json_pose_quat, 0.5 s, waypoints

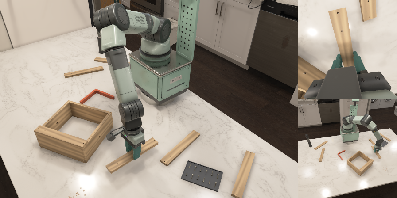R 376 302 65, 2 1 -100, -5 100 1, 37. Camera 762 914 913, -48 -62 -62, -79 61 0
{"arm": {"position": [0.376, 0.302, 0.065], "rotation": [0.008, -0.023, 1.000, 0.006], "gripper": 0.037}}

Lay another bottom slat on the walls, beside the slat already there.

{"arm": {"position": [0.462, 0.209, 0.156], "rotation": [0.038, 0.202, 0.978, 0.035], "gripper": 0.000}}
